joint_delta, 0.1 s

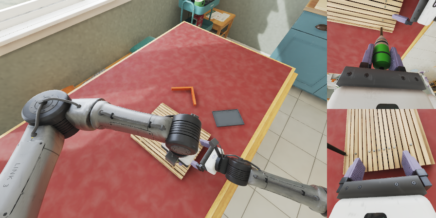R joints 33 60 -74 126 14 -25 -141, 403 -150 48, 54 66 -53, 78 -63 0, 94. L joints 84 11 -89 117 85 -93 67, 352 -47 201, -1 0 -100, -63 -77 0, 37. Torso joints 382. Base. Head 0 58. Camera 229 0 678, 54 0 -84, 0 -100 0

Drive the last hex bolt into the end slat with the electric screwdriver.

R500499499499501499500500 L511507513502515492496490 B500500500 E499500
